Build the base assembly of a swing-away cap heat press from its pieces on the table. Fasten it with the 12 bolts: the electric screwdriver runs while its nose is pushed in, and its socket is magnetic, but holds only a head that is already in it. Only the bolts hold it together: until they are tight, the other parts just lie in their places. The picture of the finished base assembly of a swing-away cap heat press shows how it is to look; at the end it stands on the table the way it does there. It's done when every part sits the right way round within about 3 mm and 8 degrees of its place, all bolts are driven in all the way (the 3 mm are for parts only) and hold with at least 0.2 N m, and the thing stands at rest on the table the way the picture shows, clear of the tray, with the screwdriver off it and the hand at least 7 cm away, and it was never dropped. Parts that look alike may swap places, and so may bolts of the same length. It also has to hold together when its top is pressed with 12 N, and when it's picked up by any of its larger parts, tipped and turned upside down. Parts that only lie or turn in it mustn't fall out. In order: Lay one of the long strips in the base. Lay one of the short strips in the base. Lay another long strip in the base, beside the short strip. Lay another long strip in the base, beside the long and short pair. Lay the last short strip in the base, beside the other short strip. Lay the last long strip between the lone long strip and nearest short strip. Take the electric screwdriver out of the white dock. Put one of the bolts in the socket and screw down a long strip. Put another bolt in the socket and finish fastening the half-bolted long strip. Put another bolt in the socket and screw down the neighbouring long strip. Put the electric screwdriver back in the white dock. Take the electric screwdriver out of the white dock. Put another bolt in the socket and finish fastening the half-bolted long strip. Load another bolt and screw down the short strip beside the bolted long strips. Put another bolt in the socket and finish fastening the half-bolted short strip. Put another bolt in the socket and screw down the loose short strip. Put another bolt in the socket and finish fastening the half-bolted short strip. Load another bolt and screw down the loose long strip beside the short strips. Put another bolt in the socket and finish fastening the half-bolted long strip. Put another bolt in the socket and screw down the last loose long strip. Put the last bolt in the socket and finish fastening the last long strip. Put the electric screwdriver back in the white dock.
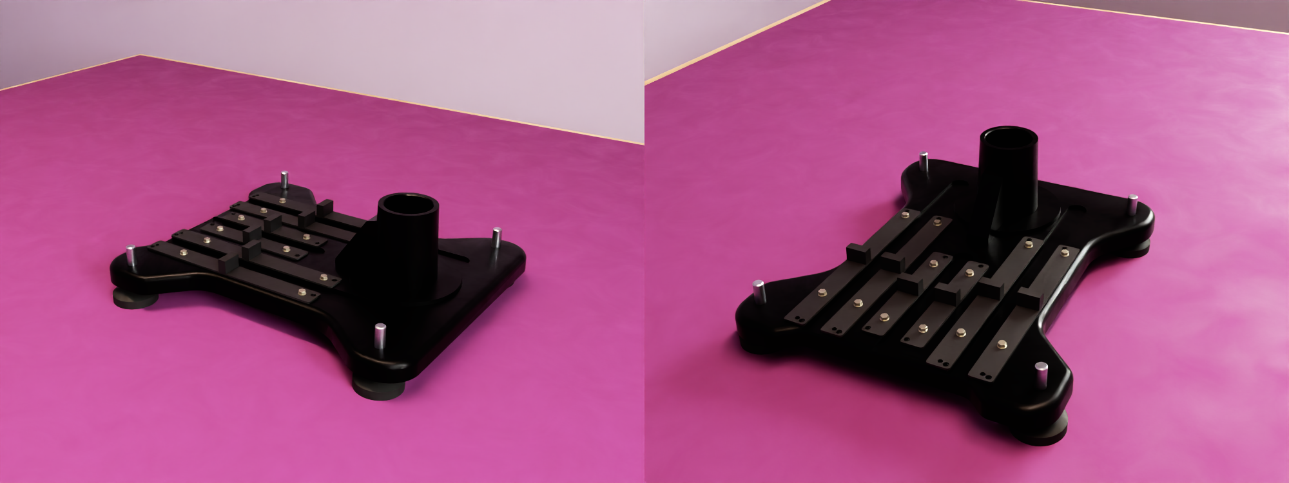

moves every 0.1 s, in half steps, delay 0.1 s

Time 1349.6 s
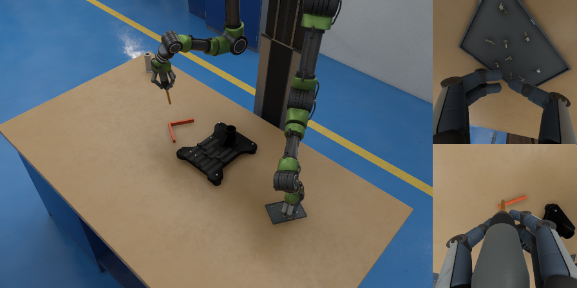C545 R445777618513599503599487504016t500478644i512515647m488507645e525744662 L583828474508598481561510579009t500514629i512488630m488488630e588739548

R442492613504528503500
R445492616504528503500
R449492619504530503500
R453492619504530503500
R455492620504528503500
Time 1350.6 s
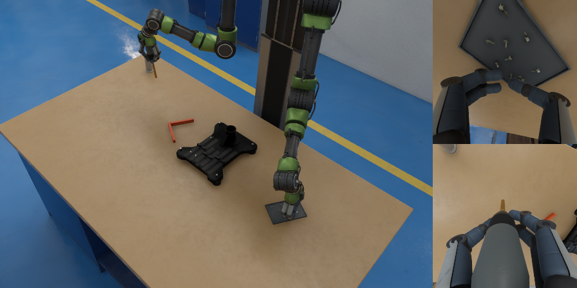C545 R422774669510599500592491461016t500478644i512515647m488507645e515745654 L583828474508598481561511579009t500514629i512488630m488488630e588739548

R445490616501526506500
R447490616501524506500
R449488619501524506500
R451488619501524506500
R455486618500524508500
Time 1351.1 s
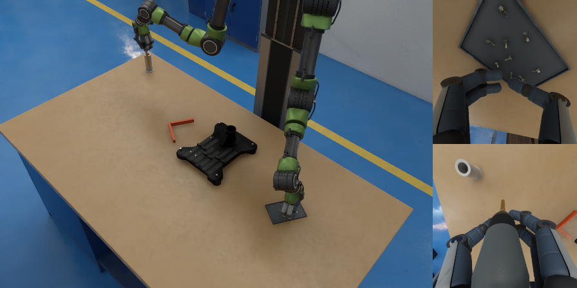C545 R410773695506600498583494444016t500478644i512515647m488507645e501743659 L583828474508598481561510579009t500514629i512488630m488488630e588739548

R462486615500522508500
R470486604501518506500
R477488587501516506500
R485492566501512504500
R491502545501508504500
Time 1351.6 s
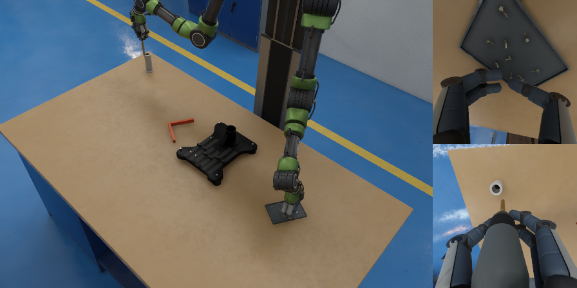C545 R403771717502600497573497432016t500478644i512515647m488507645e489740668 L583827474508598481561511579009t500514629i512488630m488488630e588739548

R497506528502504502500
hold
hold
R504496503
hold
hold
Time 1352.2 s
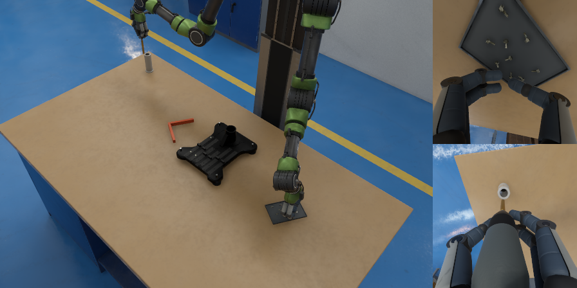C545 R402772722500600497572498430016t500478644i512515647m488507645e487739671 L583828474508598481561510579009t500514629i512488630m488488630e588739548

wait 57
Rm500490495
hold
hold
hold
hold
hold
hold
hold
hold
hold
hold
hold
hold
hold
hold
hold
hold
hold
hold
hold
hold
hold
hold
hold
hold
hold
hold
hold
R507496503
R520500514
R530506522
R527512519
R517516509
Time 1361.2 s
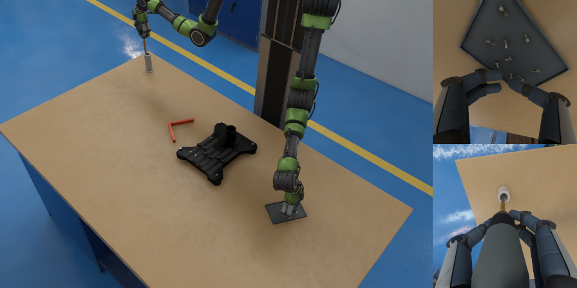C545 R405774725500600497572498430016t500478644i512515647m488507645e488739671 L583828474508598481561510579009t500514629i512488630m488488630e588739548

R506522501
R502530498
R502540498
R504552501i500476487
R504560503
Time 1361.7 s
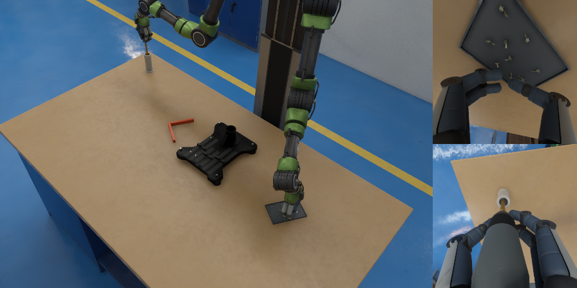C545 R406781725500600497572498430016t500478644i512515647m488507645e490740670 L583828474508598481561510579009t500514629i512488630m488488630e588739548

R504564503
R504562501
R504558501
R504548499
R502534498
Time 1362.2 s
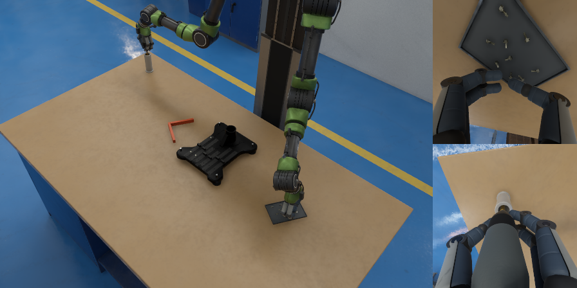C545 R406794726501600497572497430016t500478644i512515647m488507645e491740669 L583828474508598481561511579009t500514629i512488630m488488630e588739548

R502518498
R502504500
hold
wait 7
R502500500
R502504500
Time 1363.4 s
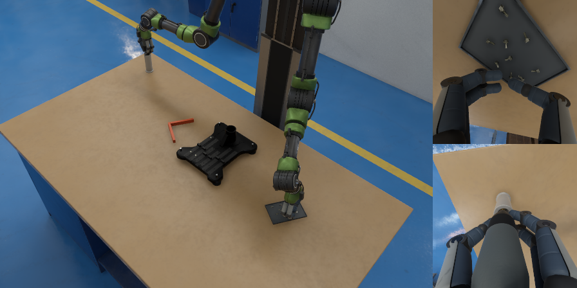C545 R406799725500600497572498430016t500478644i512515647m488507645e492741669 L583828474508598481561510579009t500514629i512488630m488488630e588739548

R502508500
R502508500
R502506500
R502494500
hold
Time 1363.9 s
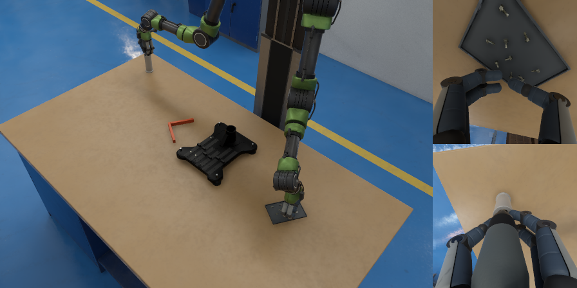C545 R406801725500600497572498430016t500478644i512515646m488507645e492740669 L583828474508598481561510579009t500514629i512488630m488488630e588739548

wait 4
Ri500476488
hold
hold
hold
R502498500t500516494i500481492m500492497
Rt500506499i500493498m500497499
Rt500499500i500501500m500501500
Rt500498500i500502500m500502500
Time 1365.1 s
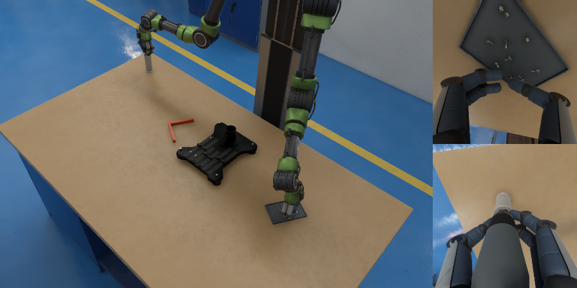C545 R406801725500600497572498430017t500478644i512515647m488507646e492741669 L583828474508598481561510579009t500514629i512488630m488488630e588739548

Rt500497499i500503499m500503499
R502492502t500496499i500503499m500504499
R504486503t500487500i500515499m500522500
R506486503502502500500t500475501i500524499m500534500
R507490503506502499500t500477501i500528498m500535499
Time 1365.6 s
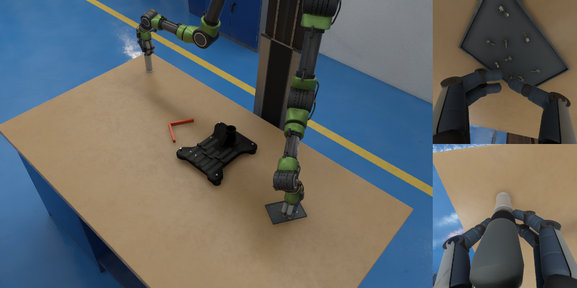C545 R406800725500600497572498430030t500471644i512522647m488515646e492740669 L583828474508598481561510579009t500514629i512488630m488488630e588739548

R508496501t500488501i500516500m500521500
R507498503t500499500i500506500m500507500
Rt500504500i500499501m500499501
Ri500498500
hold
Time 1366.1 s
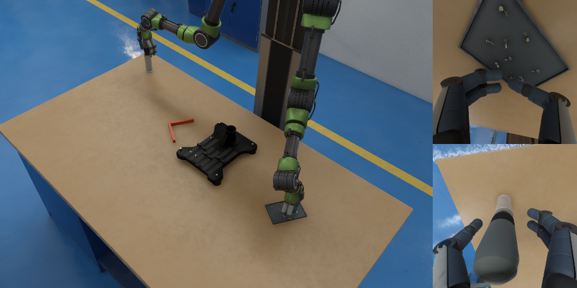C545 R407798726501600500571500430076t500453645i512545647m488546646e492741668 L583828474508598481561510579009t500514629i512488630m488488630e588739548

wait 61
Rt500501500i500499500m500499500
Rt500505500i500495500m500495500
R502500498
Rt500505500i500495500m500495500
R502504498t500505500i500495500m500495500
R502506500t500504500i500497500m500497500
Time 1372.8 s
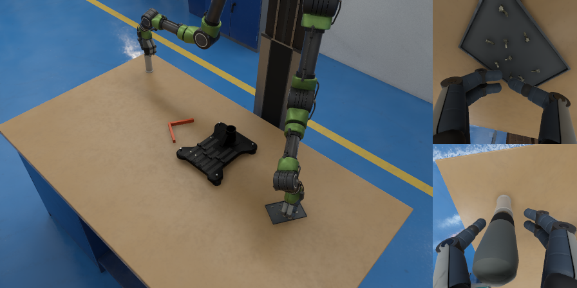C545 R407799726501600500571499430064t500459645i512540646m488540647e493741668 L583828474508598481561510579009t500514629i512488630m488488630e588739548

R504510501t500513498i500490499m500490499
R502510500t500522495i500483497m500483497
R502512500t500499500i500500501m500499500
R502512500i500505501m500505501
Rt500487503
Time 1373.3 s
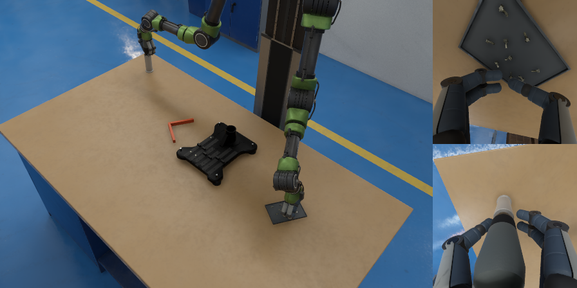C545 R407801726501600500571500430036t500474643i512527645m488527645e492741668 L583828474508598481561510579009t500514629i512488630m488488630e588739548

Rt500494501
Rt500498500
R502502500
Rt500501500
hold
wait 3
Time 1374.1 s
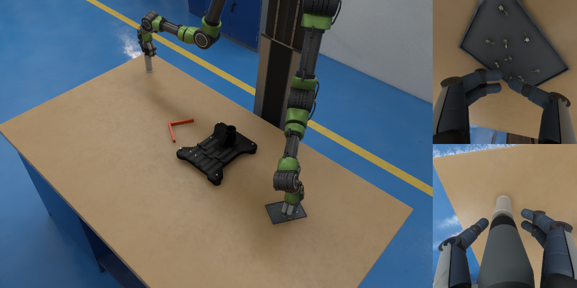C545 R407802726501600500571500430055t500463646i512535647m488536647e492741668 L583828474508598481561510579009t500514629i512488630m488488630e588739548

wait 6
Rt500503500i500497500m500496500
Rt500505500i500495500m500495500
Rt500505500m500495500
Rt500505500i500495500m500495500
Rt500505500i500495500m500494500
Rt500505500i500495500
Rt500505500i500495500m500494500
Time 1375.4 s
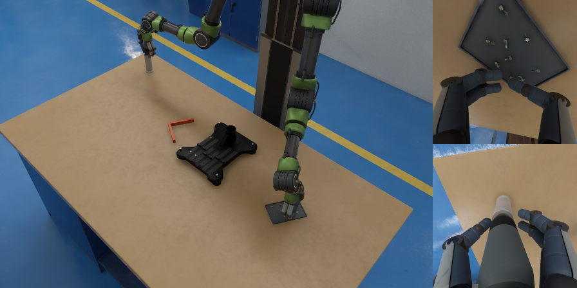C545 R407802726501600500571500430043t500469646i512530647m488529647e493741668 L583828474508598481561510579009t500514629i512488630m488488630e588739548

Rt500502500i500495500m500494500
Rt500499500i500495500m500494500
Rt500499500i500495500m500494500
Ri500495500m500494500
Ri500495500m500494500
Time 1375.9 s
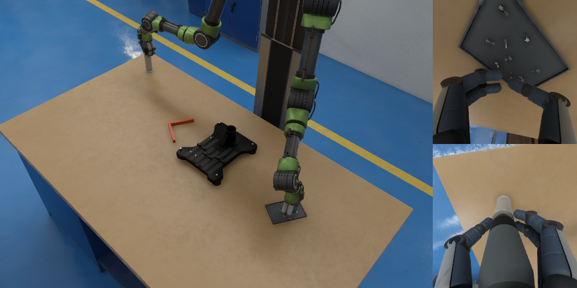C545 R407802726501600500571500430033t500471646i512522647m488521647e493741668 L583828474508598481561510579009t500514629i512488630m488488630e588739548

Ri500495500m500494500
Ri500495500m500499500
Ri500498500
Rt500507499i500496499m500494498
Rt500507498i500497498
Ri500496498
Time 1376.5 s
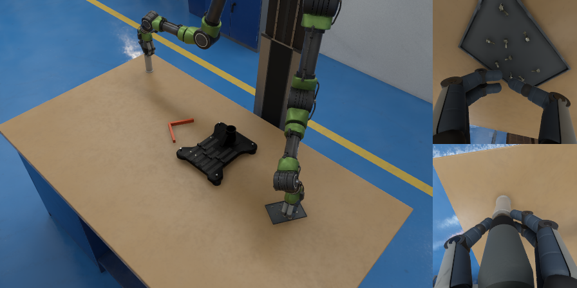C545 R407802726501600500571500430027t500473646i512517647m488516647e493741668 L583828474508598481561510579009t500514629i512488630m488488630e588739548

R502504502t500506498i500496498m500494498
Rt500506499i500496499m500493498
Rt500507499i500495499
Rt500508498m500492498
Rt500509497i500494498m500491497
Rt500510497i500493498m500490497
hold
R502502502t500511497i500492498m500489496
R502498502t500512497m500488496
R502492502t500513496i500491497m500488495
R502482502i500490497m500487495
R502470502t500514495i500489496m500486494
R502454502t500515495m500485494
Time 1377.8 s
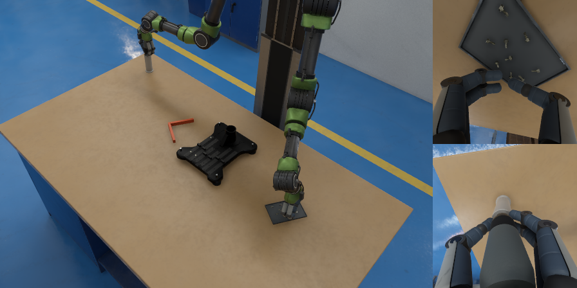C545 R407801726501600500571499430023t500475645i512516646m488515647e493741668 L583828474508598481561510579009t500514629i512488630m488488630e588739548

R502442502t500515495i500488495
R502432500t500516495i500487495m500485494
R502426500t500517494
R500422500i500486495m500484494
R500422500t500518493i500485494m500483493
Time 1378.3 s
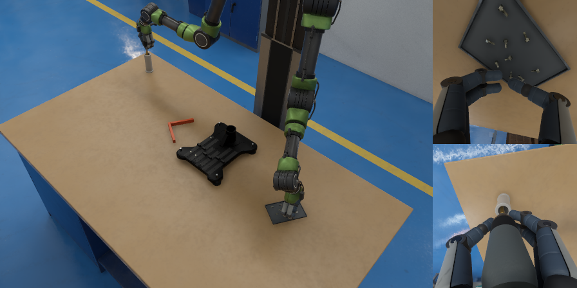C545 R407789726501600500571500430021t500476644i512515646m488514646e492741668 L583828474508598481561510579009t500514629i512488630m488488630e588739548

R502426500t500519493
R502436500t500520493i500484494m500482492
R502448500t500520492i500484493
R502462500t500521492i500483493m500481492
R502478500t500522491m500480491
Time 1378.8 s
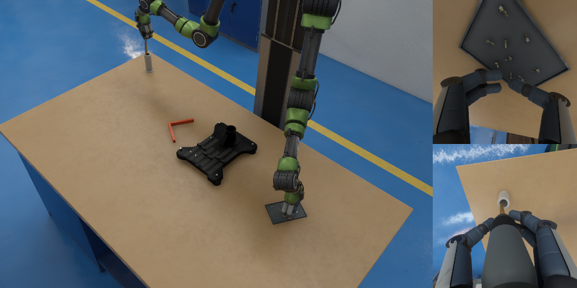C545 R407775726501600500571500430021t500476644i512515646m488514646e490740670 L583828474508598481561511579009t500514629i512488630m488488630e588739548

Rt500523491i500482493
Ri500482492m500479490
R504496501t500524490
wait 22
Ri500481492
hold
Rt500523491
hold
hold
Ri500482492
hold
hold
hold
hold
hold
hold
hold
hold
Rm500478490
hold
hold
hold
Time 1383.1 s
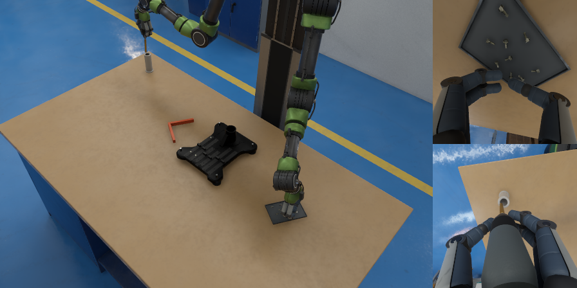C545 R407772726501600500571499430020t500476645i512514646m488513646e490740670 L583828474508598481561510579009t500514629i512488630m488488630e588739548

hold
hold
hold
hold
hold
hold
hold
hold
hold
Rm500478489
hold
hold
hold
hold
hold
hold
hold
hold
hold
hold
hold
hold
hold
hold
hold
hold
hold
hold
hold
hold
hold
hold
hold
hold
hold
hold
hold
hold
hold
hold
hold
hold
hold
hold
hold
hold
hold
hold
hold
hold
hold
hold
hold
hold
hold
hold
hold
hold
hold
hold
Ri500481492
hold
hold
hold
Rm500477488
hold
hold
hold
hold
hold
hold
hold
hold
Rt500523492
hold
hold
Rt500523491
hold
hold
hold
hold
hold
hold
hold
hold
hold
hold
hold
hold
hold
hold
hold
hold
hold
hold
hold
hold
hold
hold
hold
hold
hold
hold
hold
hold
hold
hold
hold
hold
hold
hold
hold
hold
hold
hold
hold
hold
hold
hold
hold
hold
hold
hold
hold
hold
hold
hold
hold
hold
hold
hold
hold
hold
hold
hold
hold
hold
hold
hold
hold
hold
hold
hold
hold
hold
hold
hold
hold
hold
hold
hold
hold
hold
hold
hold
hold
Rt500523492
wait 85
L500500502
L495500505502498500500
L492502509504498503500
L492502509504496503500
L492502509504496503500
L492502509504496501500
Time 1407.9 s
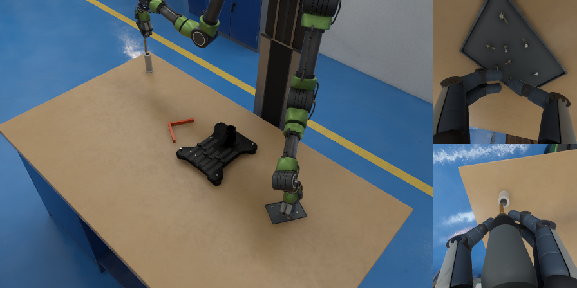C545 R407772726501600500571499430020t500476645i512514646m488513646e490740670 L581828475507598482560510579009t500514629i512488630m488488630e587739548

L490504508504498501500
L492504509504498503500
L493506507504496503500
L495508507506496503500
L495508505
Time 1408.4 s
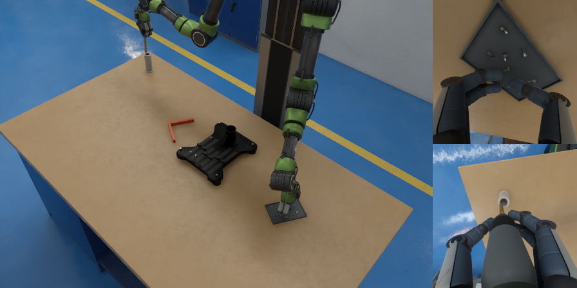C545 R407772726501600500571499430020t500476645i512514646m488513646e490740670 L579829477506599485558508581009t500514629i512488630m488488630e587739547

L497508504
L500508500
L502508500
L502506498
L502506500
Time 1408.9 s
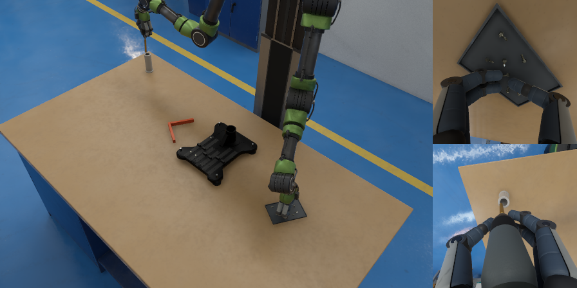C545 R407772726501600500571499430020t500476645i512514646m488513646e490740670 L578831478506599487557507582009t500514629i512488630m488488630e586738546

hold
L502504500
L502504500
L502504500
L502506500
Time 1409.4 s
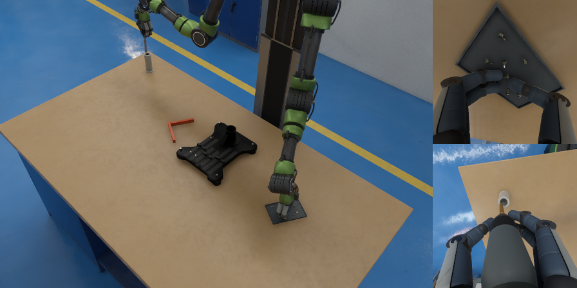C545 R407772726501600500571499430020t500476645i512514646m488513646e490740670 L578832477506599487557507582008t500513629i512488630m488488630e586738545

L502500500
Lt500501501
hold
Lt500501501
hold
Lt500501501
hold
Lt500501502
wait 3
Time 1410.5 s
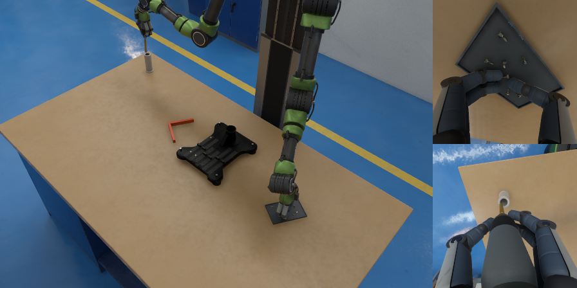C545 R407772726501600500571499430020t500476645i512514646m488513646e490740670 L578832478506599487557507582008t500513630i512488630m488488630e586738545

L502504498500498500500
L502506498
Lt500502501
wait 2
Lt500500501i500501500m500501500
Lt500496500i500505500m500505500
hold
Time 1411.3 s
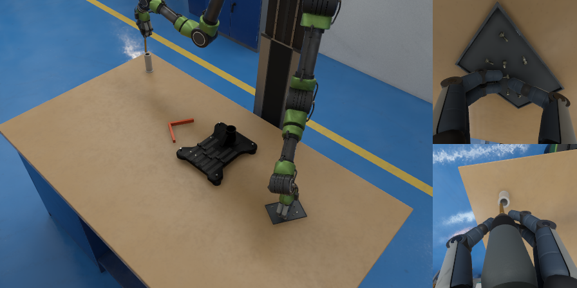C545 R407772726501600500571499430020t500476645i512514646m488513646e490740670 L578832477506599488556507582008t500513629i512488630m488488630e586737544

Lt500496500i500505500m500505500
Lt500496501i500505500m500505500
L502502498
Lt500498499i500502499m500502499
Lt500493496i500506497m500506497
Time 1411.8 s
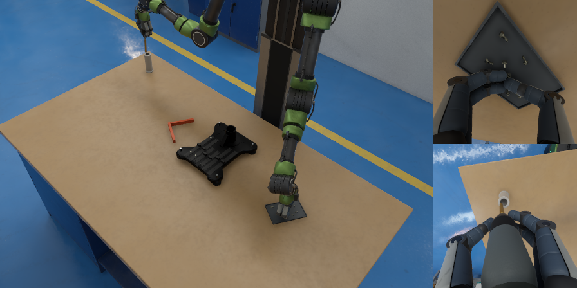C545 R407772726501600500571499430020t500476645i512514646m488513646e490740670 L578832477506599488556507582000t500507629i512495630m488495631e586737544

Lt500489492i500510494m500510494
L502498498
hold
L504496501t500492495i500507496m500506496
L504496501
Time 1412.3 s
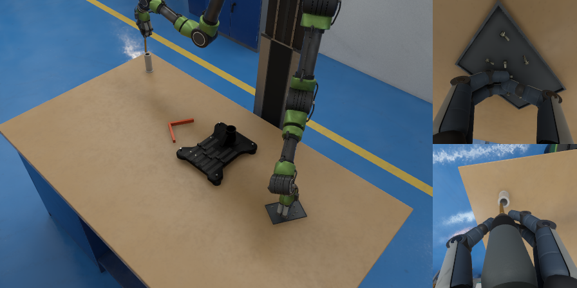C545 R407772726501600500571499430020t500476645i512514646m488513646e490740670 L578832477506599487556507582000t500503627i512498629m488498629e586737544

L504494501
L502492500t500493496i500506497m500505497
L502488500t500494496
L502486500i500505497
L502484500t500495497i500504498m500504498
